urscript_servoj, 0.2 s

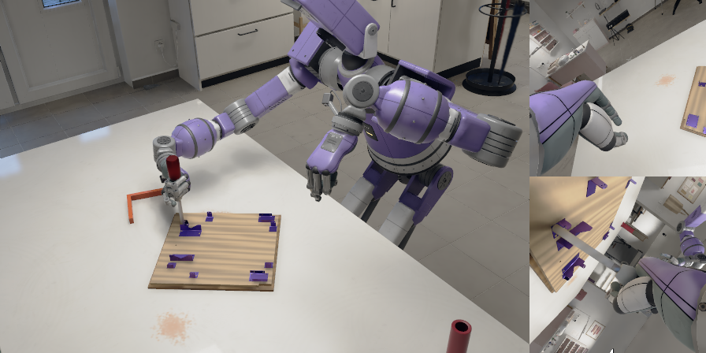R joints 77 29 -34 60 -53 63 6, 677 -93 144, 80 60 -6, -60 80 -4, 0, tips 35 64 102, 20 38 67, 5 38 66, -10 35 60. L joints 153 78 -94 120 79 -89 55, 470 331 319, 0 0 -100, -97 -25 0, 5, tips 15 -32 124, 15 -62 125, 7 -44 74, -10 -41 66. Torso joints 358. Base. Camera 1052 1084 983, -43 -72 -55, -84 54 -6
servoj([1.3478, 0.5005, -0.5958, 1.0534, -0.9278, 1.1063, 0.0982]) # right
rq_move(255) # right
set_thumb([0.035, 0.064, 0.102]) # right
set_index([0.020, 0.038, 0.067]) # right
set_middle([0.005, 0.038, 0.066]) # right
set_ring([-0.010, 0.035, 0.060]) # right
servoj([2.6699, 1.3610, -1.6384, 2.1021, 1.3705, -1.5576, 0.9607]) # left
rq_move(241) # left
set_thumb([0.015, -0.032, 0.124]) # left
set_index([0.015, -0.062, 0.125]) # left
set_middle([0.007, -0.044, 0.074]) # left
set_ring([-0.010, -0.041, 0.066]) # left
set_torso([0.358])
set_base([0.000, 0.000, 0.0000])

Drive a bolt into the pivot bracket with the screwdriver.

servoj([1.3362, 0.4953, -0.5913, 1.0447, -0.9254, 1.1083, 0.0790]) # right
set_thumb([0.034, 0.064, 0.102]) # right
set_index([0.021, 0.044, 0.058]) # right
set_middle([0.005, 0.045, 0.060]) # right
set_ring([-0.010, 0.044, 0.053]) # right
servoj([2.6693, 1.3594, -1.6389, 2.0999, 1.3702, -1.5570, 0.9603]) # left
